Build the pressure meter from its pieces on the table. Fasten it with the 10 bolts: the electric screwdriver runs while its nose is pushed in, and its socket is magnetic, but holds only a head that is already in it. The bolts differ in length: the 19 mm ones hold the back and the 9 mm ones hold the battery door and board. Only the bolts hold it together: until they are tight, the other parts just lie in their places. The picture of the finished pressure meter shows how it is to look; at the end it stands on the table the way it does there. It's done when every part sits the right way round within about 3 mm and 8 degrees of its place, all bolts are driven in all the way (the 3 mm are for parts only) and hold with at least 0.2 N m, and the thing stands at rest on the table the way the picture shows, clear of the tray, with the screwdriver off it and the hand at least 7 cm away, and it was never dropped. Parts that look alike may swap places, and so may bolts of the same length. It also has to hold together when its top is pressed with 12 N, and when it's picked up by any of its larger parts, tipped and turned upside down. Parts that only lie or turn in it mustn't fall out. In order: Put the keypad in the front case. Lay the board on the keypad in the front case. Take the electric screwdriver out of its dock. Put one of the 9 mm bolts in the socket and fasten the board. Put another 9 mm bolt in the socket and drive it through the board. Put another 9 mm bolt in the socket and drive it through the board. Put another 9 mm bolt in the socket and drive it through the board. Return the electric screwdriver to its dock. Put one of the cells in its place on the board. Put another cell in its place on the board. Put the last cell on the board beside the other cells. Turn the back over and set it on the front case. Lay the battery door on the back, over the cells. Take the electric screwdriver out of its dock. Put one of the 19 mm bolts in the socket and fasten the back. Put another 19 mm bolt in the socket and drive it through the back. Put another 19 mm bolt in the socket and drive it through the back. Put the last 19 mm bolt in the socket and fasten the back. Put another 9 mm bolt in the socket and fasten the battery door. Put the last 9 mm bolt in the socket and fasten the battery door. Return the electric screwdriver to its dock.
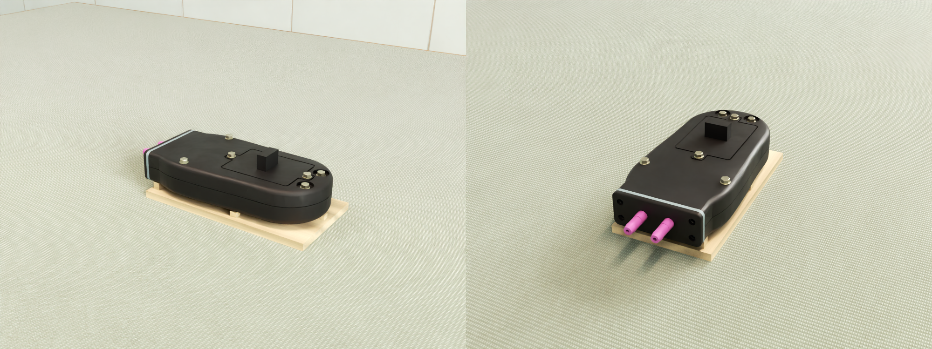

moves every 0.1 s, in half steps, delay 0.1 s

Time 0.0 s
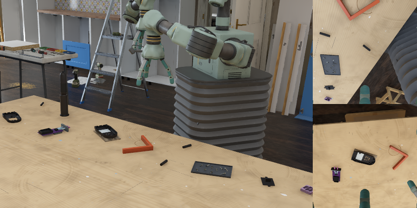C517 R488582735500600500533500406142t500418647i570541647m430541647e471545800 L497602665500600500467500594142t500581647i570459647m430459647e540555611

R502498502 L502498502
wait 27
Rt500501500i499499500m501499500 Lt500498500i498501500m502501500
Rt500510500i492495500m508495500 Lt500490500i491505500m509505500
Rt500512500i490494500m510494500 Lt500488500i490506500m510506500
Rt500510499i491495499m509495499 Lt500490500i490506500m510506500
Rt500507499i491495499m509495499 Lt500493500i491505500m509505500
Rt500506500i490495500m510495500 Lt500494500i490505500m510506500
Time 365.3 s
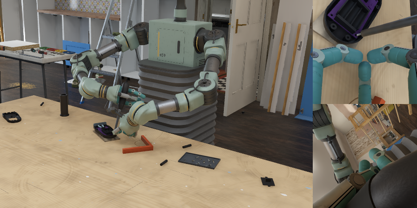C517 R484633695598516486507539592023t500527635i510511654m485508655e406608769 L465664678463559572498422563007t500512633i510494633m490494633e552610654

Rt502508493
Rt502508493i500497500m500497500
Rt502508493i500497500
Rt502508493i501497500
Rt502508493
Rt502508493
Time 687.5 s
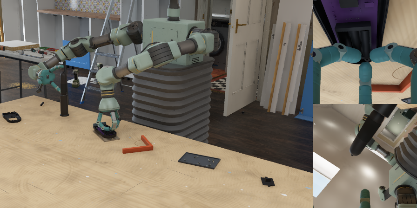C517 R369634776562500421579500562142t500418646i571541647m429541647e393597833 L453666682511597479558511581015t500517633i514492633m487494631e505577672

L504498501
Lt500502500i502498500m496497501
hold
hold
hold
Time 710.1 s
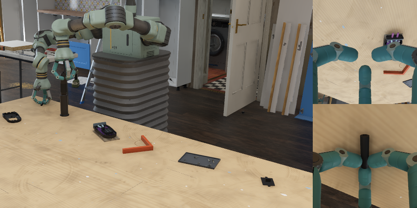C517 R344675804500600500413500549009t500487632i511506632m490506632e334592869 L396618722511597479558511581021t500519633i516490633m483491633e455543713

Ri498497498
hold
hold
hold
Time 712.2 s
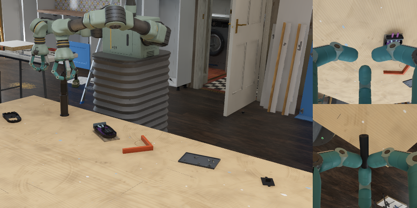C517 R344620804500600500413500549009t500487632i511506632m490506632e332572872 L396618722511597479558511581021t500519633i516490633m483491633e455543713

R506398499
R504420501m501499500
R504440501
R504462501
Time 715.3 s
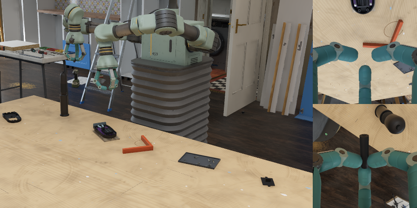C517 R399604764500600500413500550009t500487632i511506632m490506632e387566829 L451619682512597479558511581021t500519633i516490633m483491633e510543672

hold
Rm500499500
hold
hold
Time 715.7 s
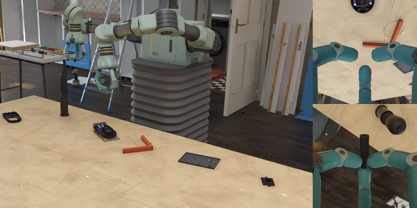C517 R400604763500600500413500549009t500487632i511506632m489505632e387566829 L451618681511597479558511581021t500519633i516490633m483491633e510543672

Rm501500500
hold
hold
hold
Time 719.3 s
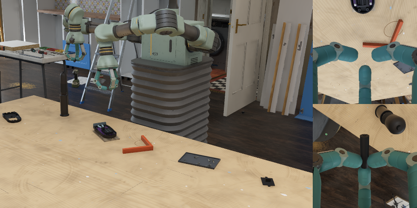C517 R400604763500600500413500550009t500487632i511506632m489505632e387566828 L451618681511597479558511581021t500519633i516490633m483491633e510543672

B500538500
B501551500
B501559500
B501561499
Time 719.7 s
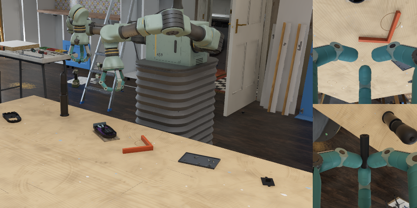C517 R412604754500600500413500550009t500487632i511506632m489505632e401565816 L464618672511597479558511581021t500519633i516490633m483491633e526543660

B500556499
Rm501500500 B500546499
B500531500
hold
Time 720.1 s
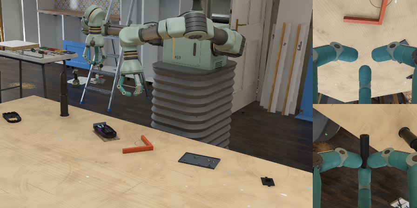C517 R430603740499600500413499550009t500487632i511506632m489506632e417566807 L481618658511597479558511581021t500519633i516490633m483491633e540543649

hold
hold
hold
hold
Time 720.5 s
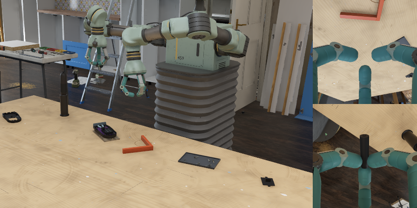C517 R430604741500600500413500550009t500487632i511506632m489506633e418566806 L481619658512597479558511581021t500519633i516490633m483491633e540543649

hold
hold
hold
hold
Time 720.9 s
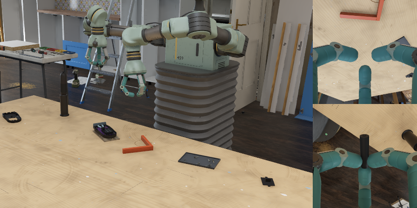C517 R431603740500600500413500550009t500487632i511506632m489506633e418566806 L482618657511597479558511581021t500519633i516490633m483491633e540543649

hold
hold
hold
hold
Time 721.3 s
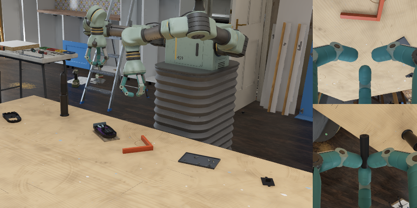C517 R430604740500600500413500550009t500487632i511506632m489506633e418566806 L482618658511597479558511581021t500519633i516490633m483491633e540543649

hold
hold
hold
Rm501499499
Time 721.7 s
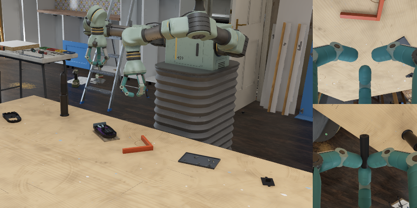C517 R430604740500600500413500550009t500487632i511506632m489506633e418566806 L482618658511597479558511581021t500519633i516490633m483491633e540543649

hold
hold
R504498499500502500500
R506504491500512500500
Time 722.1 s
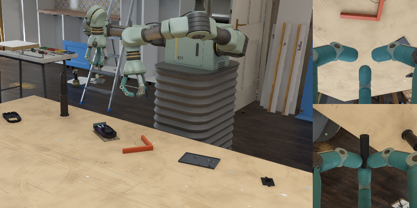C517 R430604740500600500413500550009t500487632i511506632m490505632e418566806 L482618658511597479558511581021t500519633i516490633m483491633e540543649

R508514480498524498500
R511526465495542497500
R513538455495558495500
R518548446493572493500
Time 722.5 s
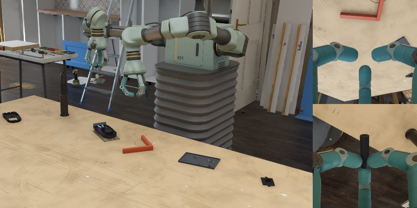C517 R431607736501600498423502564009t500487632i511506632m490505632e417568803 L482618658511597479558511581021t500519633i516490633m483491633e540543649

R521554439493580493500
R524556434492584491500
R525556432494586489500
R523556430494588489500
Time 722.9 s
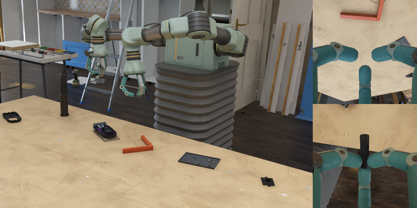C517 R434616726504600494457507590009t500487632i511506632m490505632e415575795 L482619658511597479558511581021t500519633i516490633m483491633e540543649

R523556430495588487500
R521556431495588487500
R521554431495588485500
R521554431497588484500
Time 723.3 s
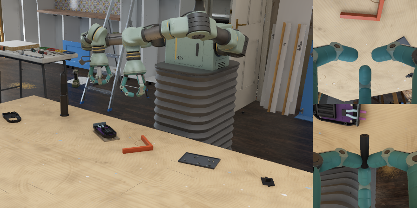C517 R437625715507599489502511599009t500487632i511506632m490505632e415584787 L482619658511597479558511581021t500519633i516490633m483491633e540543649

R525554430497588484500
R527556429498588482500
R527558429498586482500e523582442
R525558430498586480500
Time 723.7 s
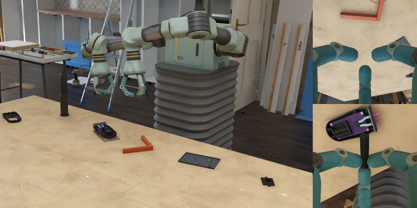C517 R441635703510598483552509585009t500487632i511506632m490505632e418594779 L482618658511597479558511581021t500519633i516490633m483491633e540543649

R525558432500586480500
R525556430500586478500
R525554430502586477500
R523554430501586475500e535562452
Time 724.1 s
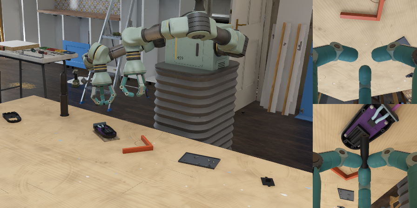C517 R444643693513597479581502558009t500487632i511506632m490505632e422607771 L482618658511597479558511581021t500519633i516490633m483491633e540543649

R521556433501584475500e532550457
R520556435501580475500e529542460
R519556439502574477500e528538464
R515560452502558481500
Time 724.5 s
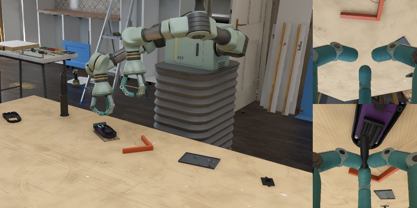C517 R447651683516595474598489519009t500487632i511506632m490505632e427614765 L482619658511597479558511581021t500519633i516490633m483491633e540543649

R512560467502542487500e523532483
R507556482
R505546493
R504530497
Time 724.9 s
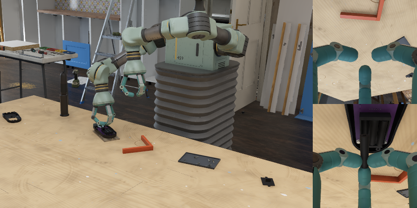C517 R448661678516595472599483501009t500487632i511506632m490505632e430618764 L482618658511597479558511581021t500519633i516490633m483491633e540543649

Ri497497497
hold
hold
Rt500502499
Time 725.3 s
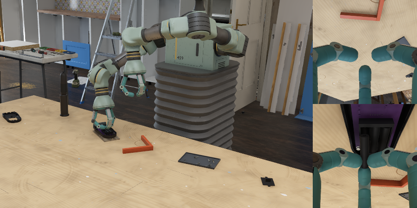C517 R448663678516595471599484501009t500487632i511506632m490505632e431620764 L482619658511597479558511581021t500519633i516490633m483491633e540543649

R502496502
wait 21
Rt500503498
hold
Rt500502498
Rm501500500
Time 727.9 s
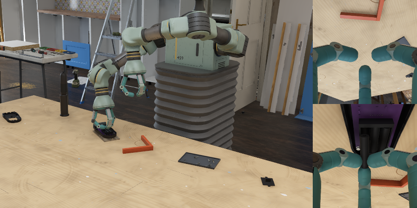C517 R448663678516595471599484501008t500487632i511506632m490505632e431620764 L482618658511597479558511581021t500519633i516490633m483491633e540543649

Rt500502499
hold
hold
hold
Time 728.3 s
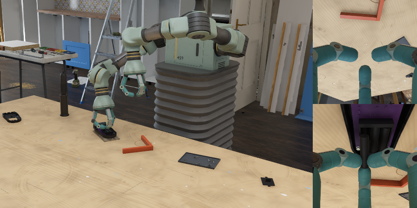C517 R448663678516595471599484501009t500487632i511506632m490506633e431620764 L482618658511597479558511581021t500519633i516490633m483491633e540543649

hold
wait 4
Ri498497498
hold
Rt500503498
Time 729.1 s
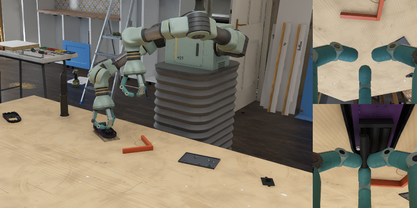C517 R448663678516595471599484501009t500487632i511506632m490506633e431620764 L482618658511597479558511581021t500519633i516490633m483491633e540543649

hold
hold
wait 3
R502504502498502498500
R502512502494502499500
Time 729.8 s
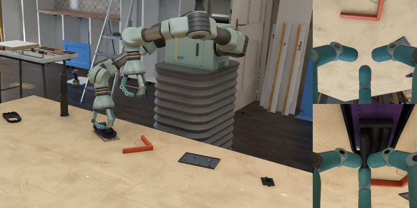C517 R448663678516594471599484501009t500487632i511506632m490506633e431620764 L482618658511597479558511581021t500519633i516490633m483491633e540543649

R503516504
R501514506498500500500m501499499
hold
R501502504502500502500
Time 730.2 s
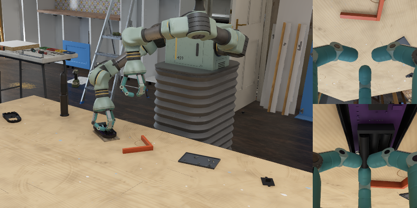C517 R448665679516594469599483500008t500487632i511506632m490505632e432622766 L482618658511597479558511581021t500519633i516490633m483491633e540543649

R501500504502500502500
R500498502503500504500t500502499
R502498502
R502498500502500502500
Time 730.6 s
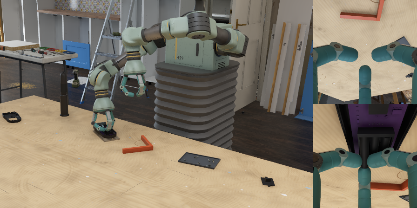C517 R448666679515594471599484500008t500487632i511506632m490505632e431621766 L482618658511597479558511581021t500519633i516490633m483491633e540543649

R504498501504500501500t500503498
hold
R504498501504500501500
Rt500502499
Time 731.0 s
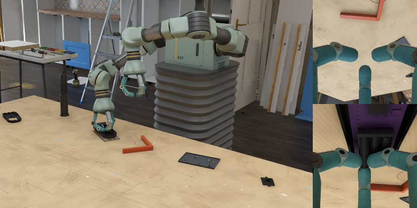C517 R448666679515595472599485500008t500487632i511506632m490505632e431621765 L482618658511597479558511581021t500519633i516490633m483491633e540543649

R502500502503500504500e494488491
R502500500503500504500i498497499
Rt500503498
R502498500502500502500
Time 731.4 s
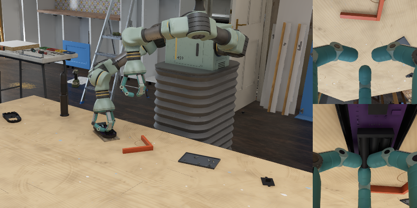C517 R448666679513596474599486500008t500487632i511506632m490505632e430619764 L482618658511597479558511581021t500519633i516490633m483491633e540543649

hold
hold
hold
hold
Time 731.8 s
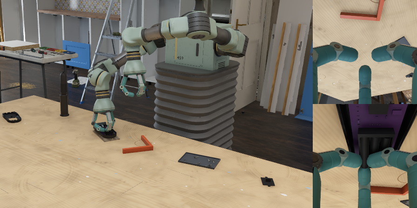C517 R448666679513596474599486500008t500487632i511506632m490505632e430619763 L482618658511597479558511581021t500519633i516490633m483491633e540543649

hold
Rt500502498
hold
hold
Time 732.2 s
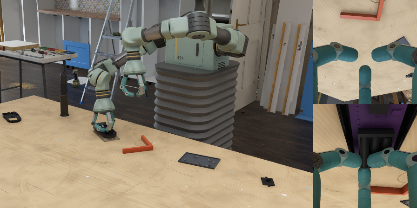C517 R448666679513596474599486500008t500487632i511505632m490505632e430619763 L482618658511597479558511581021t500519633i516490633m483491633e540543649

Rt500501499i499499499
Rt500501500i500500501m500501500
Rt500499500i502501500m498501500
Rt500497500i503502500m497502500
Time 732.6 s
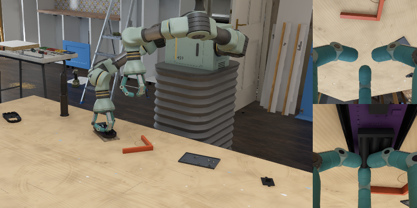C517 R448666679513596474599486500010t500486632i511506632m489506632e430619763 L482618658511597479558511581021t500519633i516490633m483491633e540543649

hold
hold
Rt500497500i505502501m496502500
Ri505503501m497502500
